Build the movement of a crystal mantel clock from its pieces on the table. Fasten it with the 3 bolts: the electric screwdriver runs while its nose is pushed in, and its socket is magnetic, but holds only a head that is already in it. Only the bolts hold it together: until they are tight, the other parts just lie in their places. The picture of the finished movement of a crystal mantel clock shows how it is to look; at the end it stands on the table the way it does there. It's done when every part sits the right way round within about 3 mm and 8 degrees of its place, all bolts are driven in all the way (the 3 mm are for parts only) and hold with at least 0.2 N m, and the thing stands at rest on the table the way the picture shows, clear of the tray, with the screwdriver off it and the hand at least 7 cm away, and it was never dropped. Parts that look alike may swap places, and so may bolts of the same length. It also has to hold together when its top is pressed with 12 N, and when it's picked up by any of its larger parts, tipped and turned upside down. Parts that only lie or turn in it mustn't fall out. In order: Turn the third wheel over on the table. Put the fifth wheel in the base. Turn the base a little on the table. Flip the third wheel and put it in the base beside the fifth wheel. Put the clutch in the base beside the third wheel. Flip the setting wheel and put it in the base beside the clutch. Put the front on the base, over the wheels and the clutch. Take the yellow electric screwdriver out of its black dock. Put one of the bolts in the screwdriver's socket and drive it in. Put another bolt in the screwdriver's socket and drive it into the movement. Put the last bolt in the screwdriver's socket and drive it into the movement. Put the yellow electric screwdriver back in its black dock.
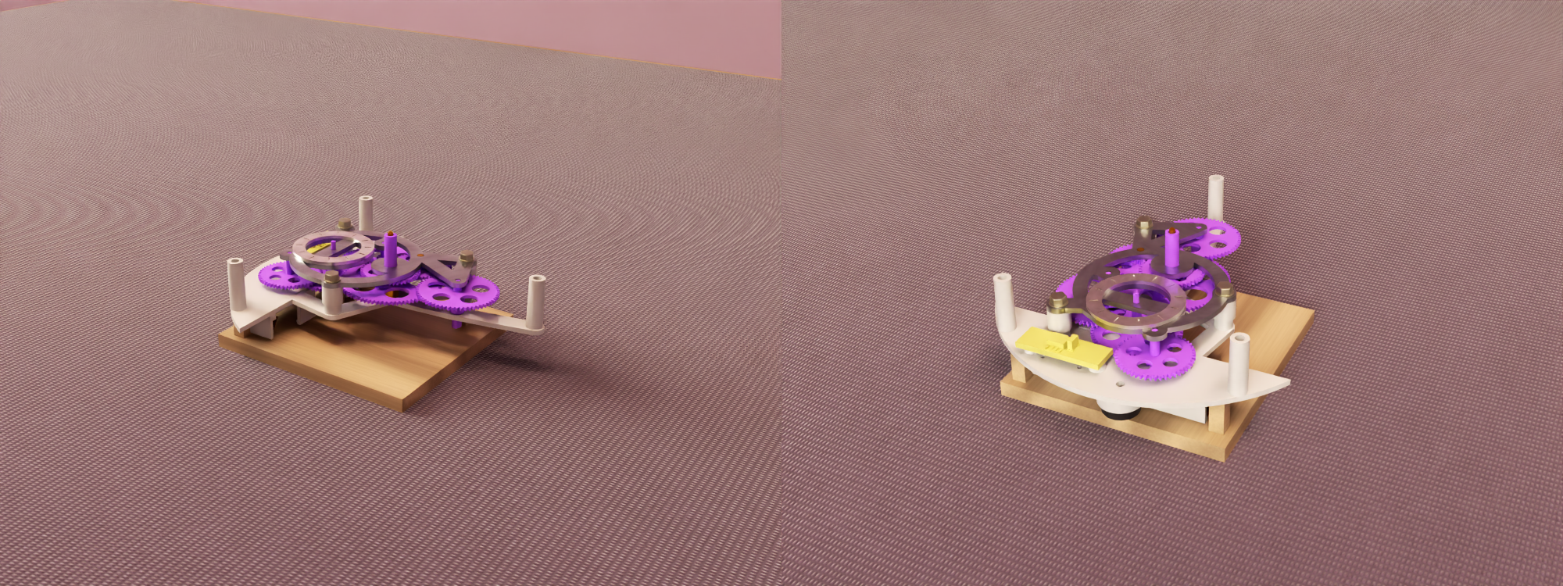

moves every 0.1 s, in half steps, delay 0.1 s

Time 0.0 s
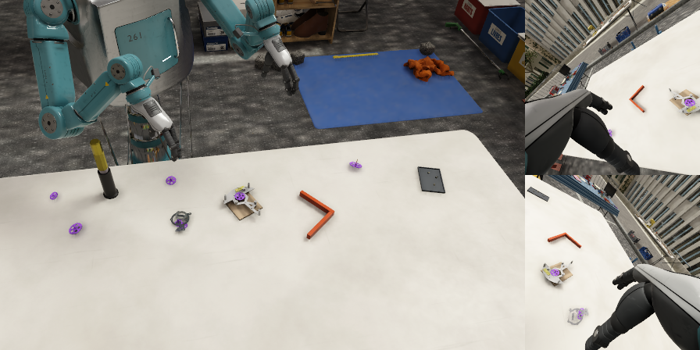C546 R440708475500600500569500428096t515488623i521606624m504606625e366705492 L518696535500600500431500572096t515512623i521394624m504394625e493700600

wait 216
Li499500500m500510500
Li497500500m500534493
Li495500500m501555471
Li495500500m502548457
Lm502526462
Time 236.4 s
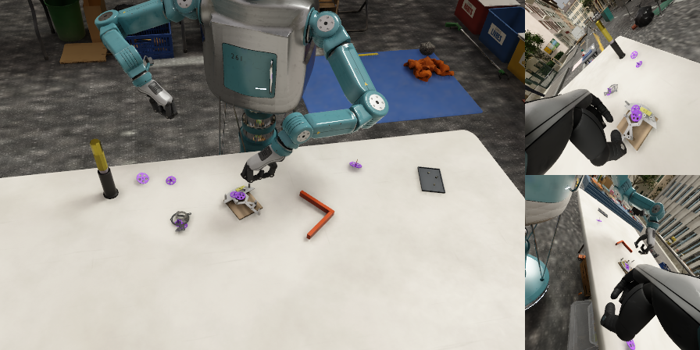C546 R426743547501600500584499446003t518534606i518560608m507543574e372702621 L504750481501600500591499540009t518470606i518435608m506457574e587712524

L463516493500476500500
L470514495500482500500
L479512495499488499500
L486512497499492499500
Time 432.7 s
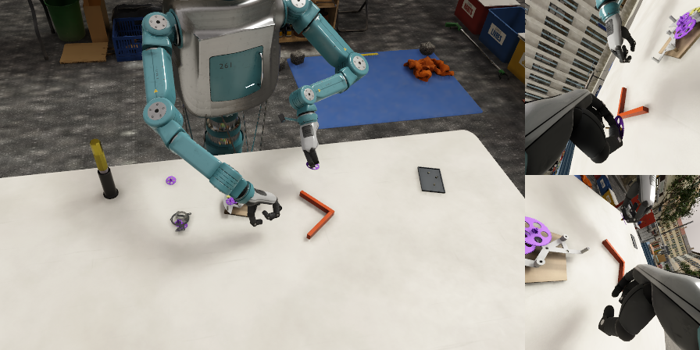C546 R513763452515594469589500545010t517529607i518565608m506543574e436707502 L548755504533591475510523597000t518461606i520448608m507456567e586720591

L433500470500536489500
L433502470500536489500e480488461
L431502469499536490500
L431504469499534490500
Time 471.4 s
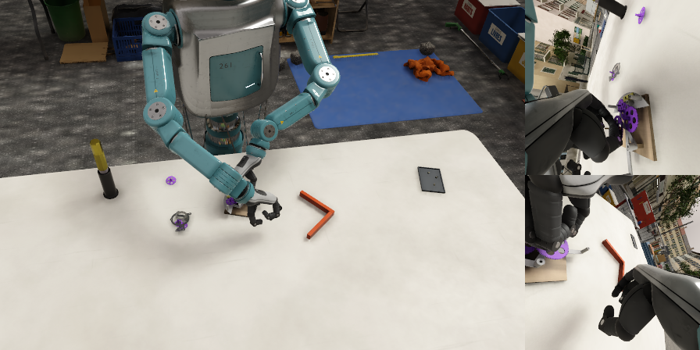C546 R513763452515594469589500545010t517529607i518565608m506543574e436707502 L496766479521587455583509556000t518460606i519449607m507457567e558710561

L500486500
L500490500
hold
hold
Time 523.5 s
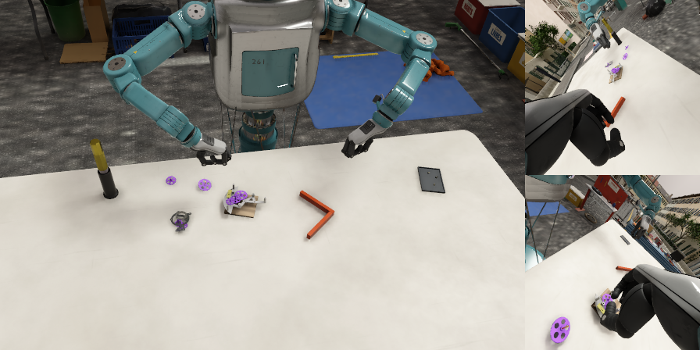C546 R472748493503600501599496512000t519540602i520554603m506543572e401699540 L579746504501600495587502550004t518467606i518439608m507457574e634692578

R493524504500462497500t499492504i498508505m500500503 L421520446484480498500
R493522504500462497500 L419518444480480499500e457512449
R491522503500464494500 L419522441480478499500
R490522504500464494500i499502501 L419522441479478501500
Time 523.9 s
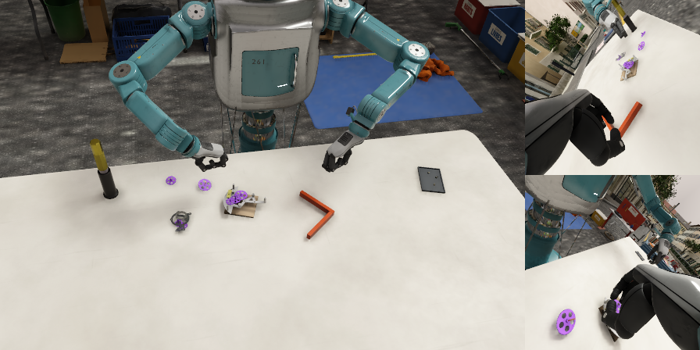C546 R470753494506600503592493539002t518535605i519560607m506543574e406702537 L563750492504599484579507561004t518467606i518439608m507457574e625695567

R490522504499464496500 L418524443479478501500
R493522504499464496500 L421524443479478501500
R493522504499464496500 L422524441480478502500
R491524503499464496500 L424524443480478502500
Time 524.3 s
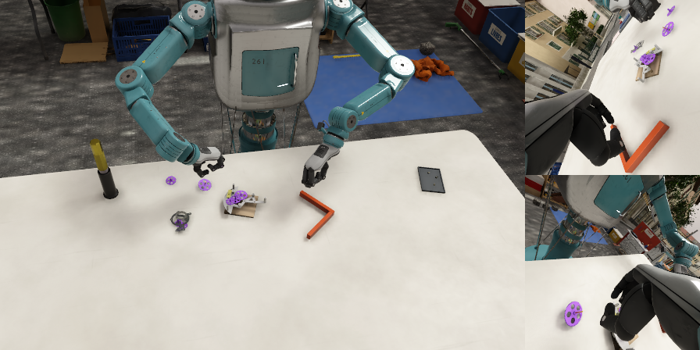C546 R468758495510599504578490562004t518533606i518561608m506543574e411704534 L546755479507595471568517571004t518467606i518439608m507457574e610705558

R491524503497464494500 L424524440480480502500
R491524505497464494500 L424524440482480504500
R491526505496466496500 L425524444483484502500e400534479
R491526505497470497500e519502488 L435524452486488502500
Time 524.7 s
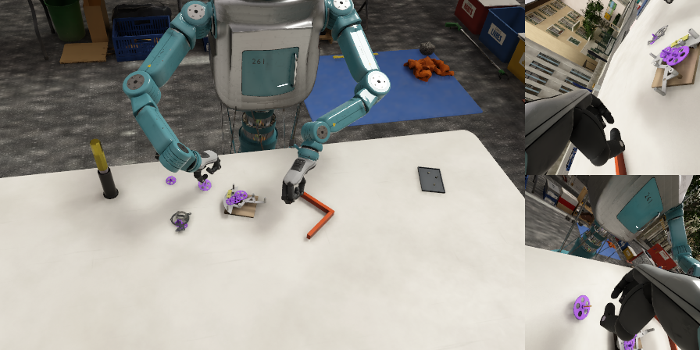C546 R467763496513599505558488580004t518533606i518561608m506543574e417706531 L530760466509591461557528578004t518467606i518439608m507457574e589714552

R493524504497476497500 L449524461489490503500
R494522506499486499500 L465522472493492501500
R493524507500494500500 L481520483
R494522506 L493518490
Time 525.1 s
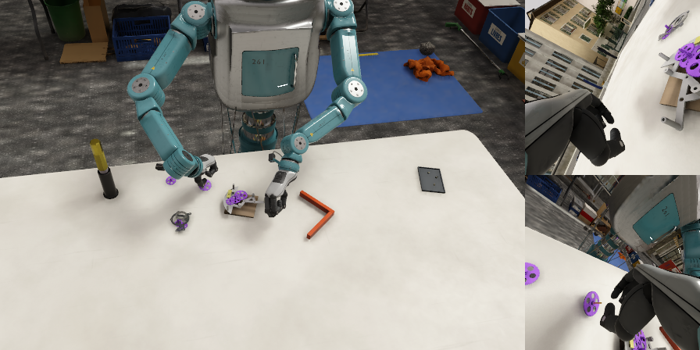C546 R465768497514599506546488588004t518533606i518561608m506543574e419707531 L520764458511589455552533579004t518467606i518439608m507457574e576716551

R497514503 L500516497
R499506501
hold
hold
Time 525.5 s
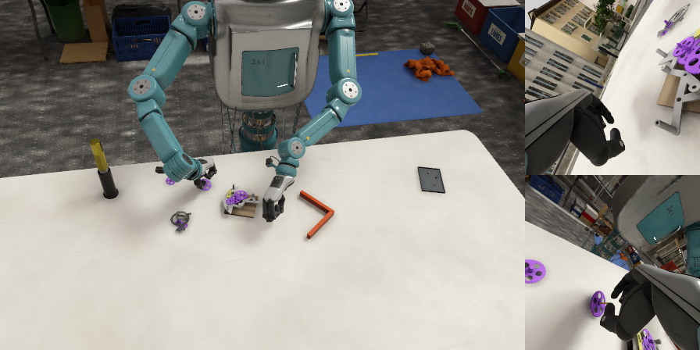C546 R464771498514599506546488588004t518533606i518561608m506543574e419708531 L520766457511589455552533579004t518467606i518439608m507457574e574717551

hold
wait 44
R500504500
R497510503
R496516504
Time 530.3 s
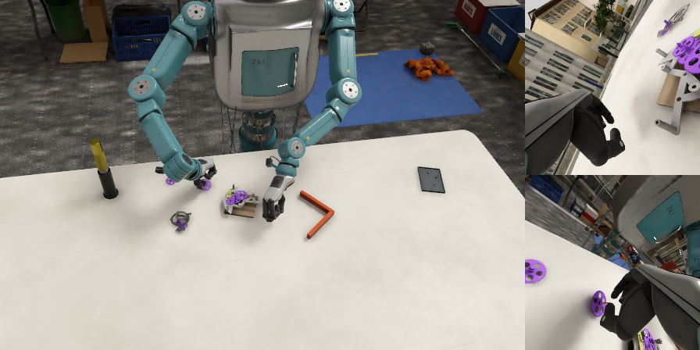C546 R464771498514599506546488588004t518533606i518561608m506543574e419709531 L520766457511589455552533579004t518467606i518439608m507457574e574717551

R496516504
R497514503
R497510503
hold
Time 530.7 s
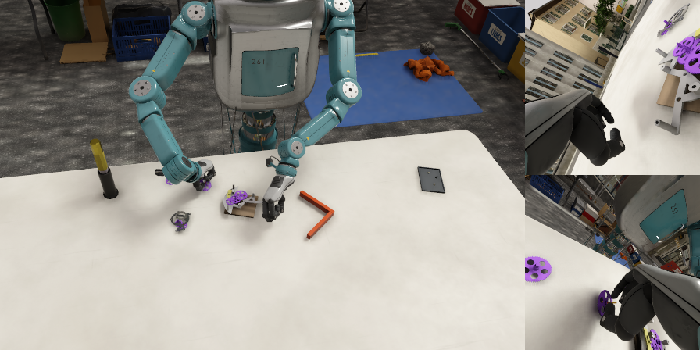C546 R463774499514599506546488588004t518533606i518561608m506543574e419710532 L520767457511589455552533579004t518467606i518439608m507457574e574717551

R500502503
R500502503t500501500i500499500
R499502501t500505500i501495500
hold
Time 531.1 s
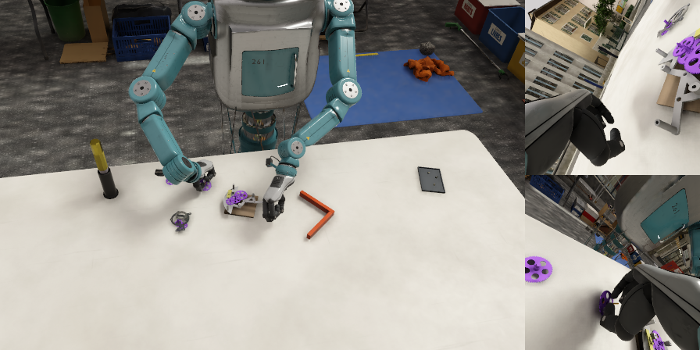C546 R463775499514599506546488588002t518535606i518560608m506543574e419710532 L520766457511589455552533579004t518467606i518439608m507457574e574717551

Rt500503500i501495500
Ri500495500
Rt500501500i500495500
Ri500496500
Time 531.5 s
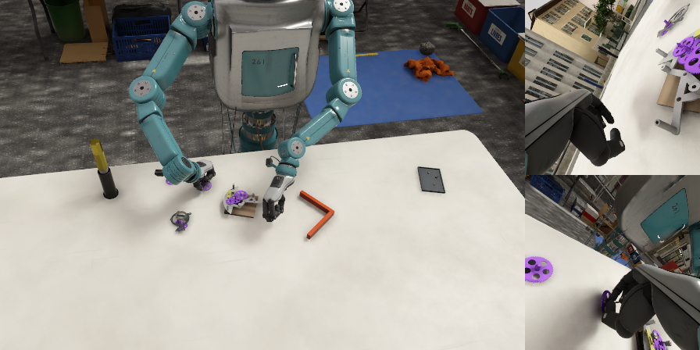C546 R463775499514599506546488588000t518538606i519554608m506543574e418710532 L520766457511589455552533579004t518467606i518439608m507457574e574717551

Rt500503500
Rt500504500
Rt500501500
Rt500501499i501497498m500500499
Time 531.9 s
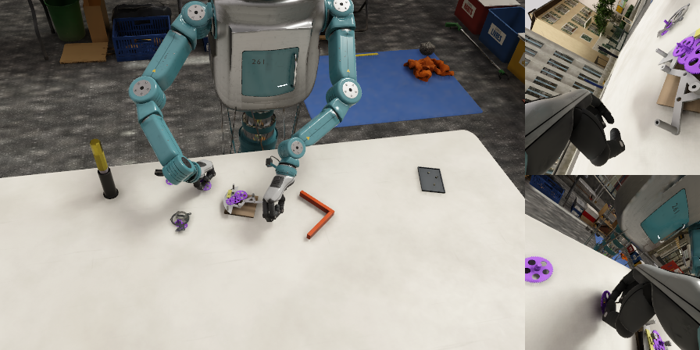C546 R463775499514599506546488588000t518540607i519553609m506543574e418710532 L520766457511589455552533579004t518467606i518439608m507457574e574717551

Ri501496497m500500497
R500498500t501502498i501496497
R500494500m500500497
R500488500i500496498m500500497
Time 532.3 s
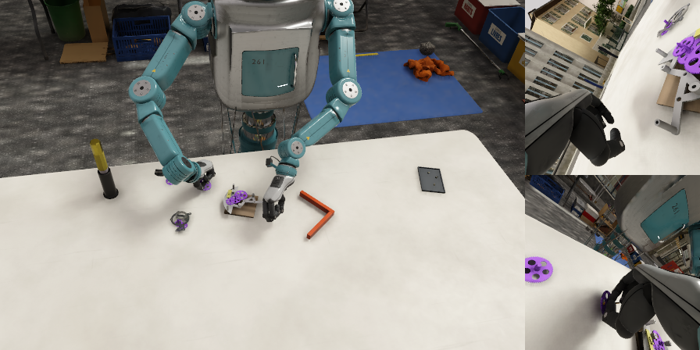C546 R463774499514599506546488588000t518539606i519552608m506543571e418710532 L520767457511589455552533579004t518467606i518439608m507457574e574717551

R500486500t500503499m500500497
R500484500m500500497
R500488500m500501498
hold
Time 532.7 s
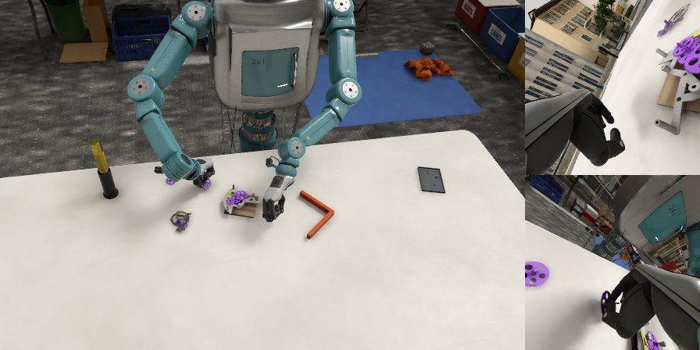C546 R463771499514599506546488588000t518539606i519552608m506544567e417709532 L520766457511589455552533579004t518467606i518439608m507457574e574717551

hold
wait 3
Ri501497498
hold
hold
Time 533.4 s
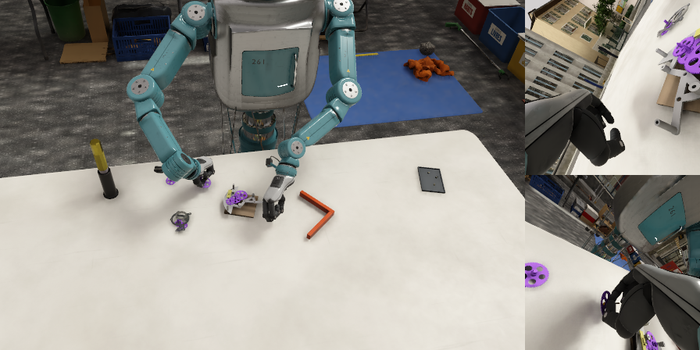C546 R463771499514599506546488588000t518539606i519552608m506544567e417709532 L520766457511589455552533579004t518467606i518439608m507457574e574717551

R500498500
hold
hold
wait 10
Rt501503498
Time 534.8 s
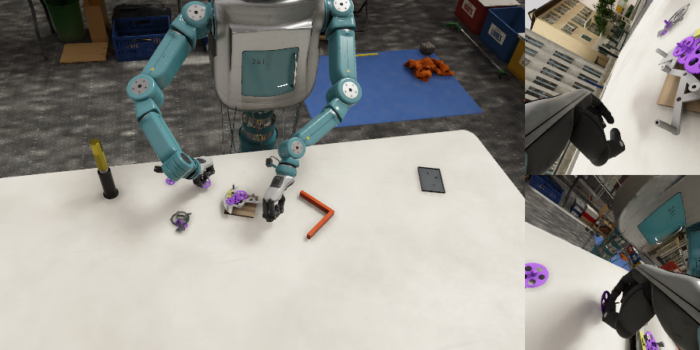C546 R463771499514599506546488588000t518539606i520552608m506544567e417709532 L520766457511589455552533579004t518467606i518439608m507457574e574717551

hold
hold
hold
hold
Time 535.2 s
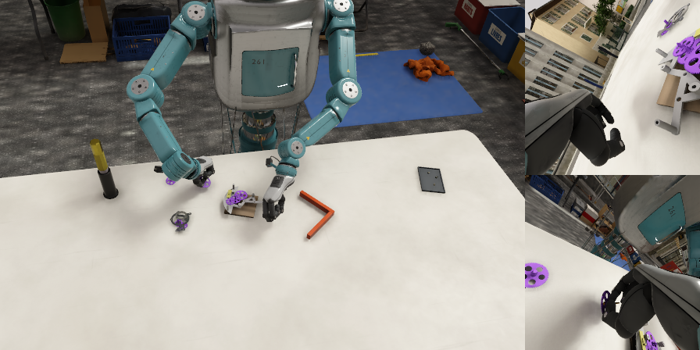C546 R463771499514599506546488588000t518539606i520552608m506544567e417709532 L520766457511589455552533579004t518467606i518439608m507457574e574717551

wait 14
R501496499
R504484499499500499500
R511464495496504496500
R522446488490510490500
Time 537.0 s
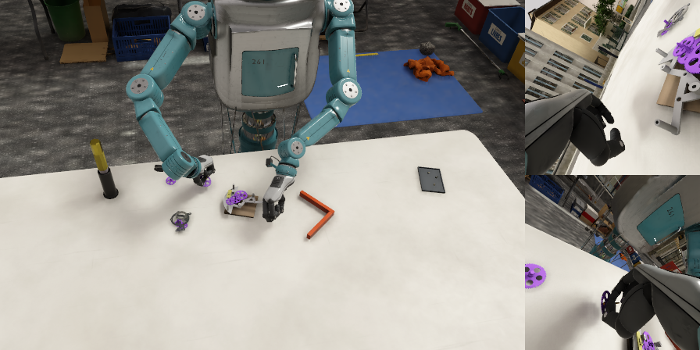C546 R464767499515599504547489588000t518539606i520552608m506544567e416707532 L520767457511589455552533579004t518467606i518439608m507457574e574717551

R536440480486516486500
R547446471485520481500
R557462465484520480500e496492498
R563482462482520478500
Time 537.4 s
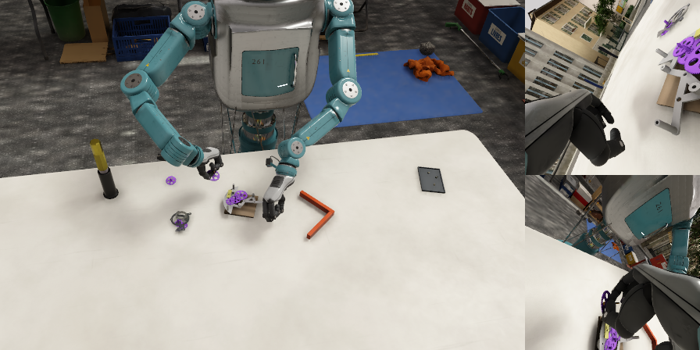C546 R475756492527596491557492582000t518539606i520552608m506544567e413705533 L520767457511589455552533579004t518467606i518439608m507457574e574717551

R565496463482520478500 L500500500
R563508465484520477500
R562520466484520477500
R556532469486518480500
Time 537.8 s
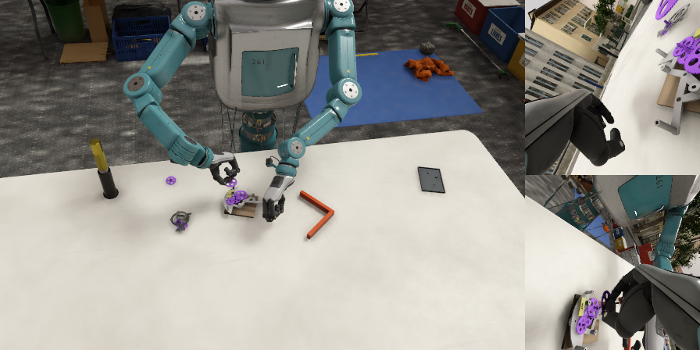C546 R489757484539589475567491574000t518539606i520552608m506544567e416709533 L520766457511589455552533579004t518467606i518439608m507457574e575717551

R546536476490512484500
R533532482492508488500
R522526488495506491500
R511520495
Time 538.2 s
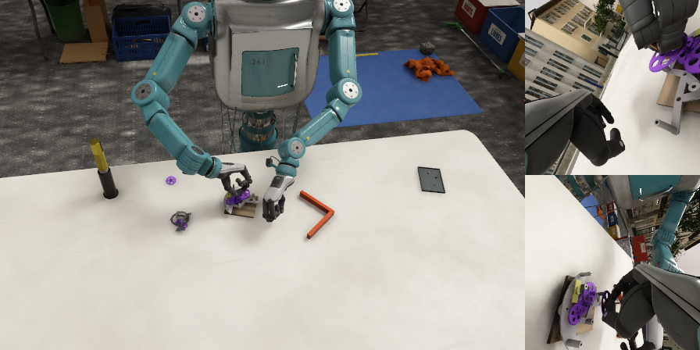C546 R497763480545583467571489570000t518539606i520552608m506544567e421715533 L520767457511589455552533579004t518467606i518439608m507457574e575717551

R504516499
R503512500
R500508500
R500504500
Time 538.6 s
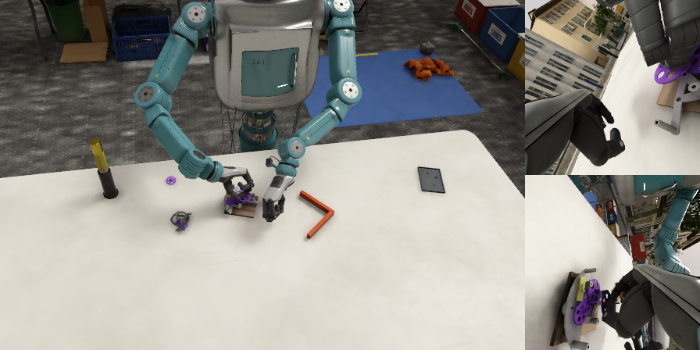C546 R497766480545583467571489569000t518539606i520552608m506544567e422716534 L520767457511589455552533579004t518467606i518439608m507457574e575717551

hold
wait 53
R500502500501500501500
R500510497508500506500
R500514497513498507500
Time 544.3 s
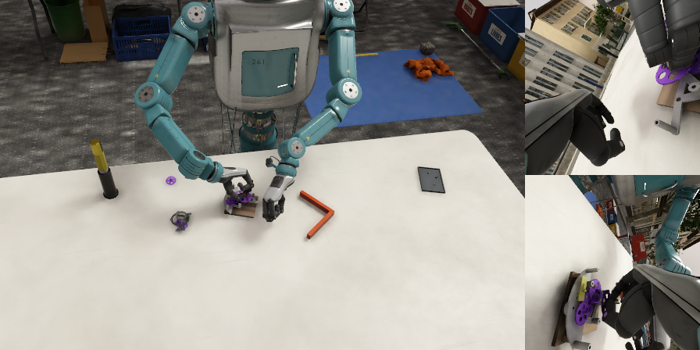C546 R497767480545584468571489569000t518539606i520552608m506544567e423716533 L520767457511589455552533579004t518467606i518439608m507457574e575717551

R500510500
hold
hold
hold
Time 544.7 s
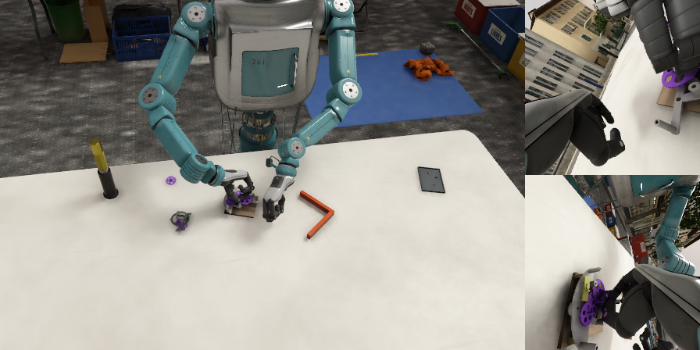C546 R497768480543586472571487569000t518539606i520552608m506544567e425716532 L520767457511589455552533579004t518467606i518439608m507457574e575717551

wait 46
R499502499
R499504499
R500504500
hold
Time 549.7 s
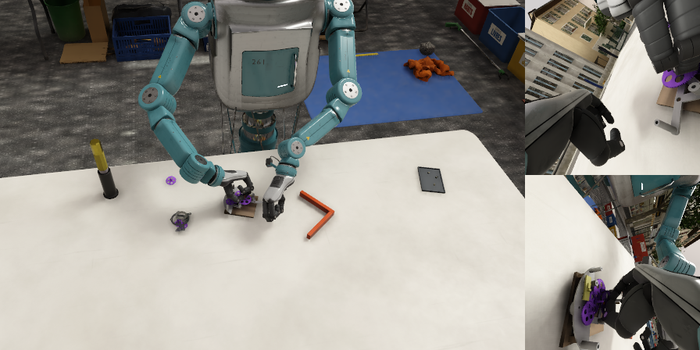C546 R497769479543586472571487569000t518539606i520552608m506544567e425716532 L520767457511589455552533579004t518467606i518439608m507457574e575717551

hold
R500502500
hold
R499502501
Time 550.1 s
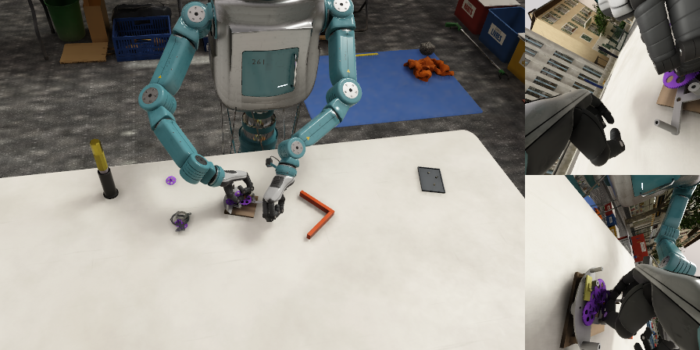C546 R497769479543586472571487569000t518539606i520552608m506544567e426716532 L520767457511589455552533579004t518467606i518439608m507457574e575717551

hold
hold
hold
R499500499
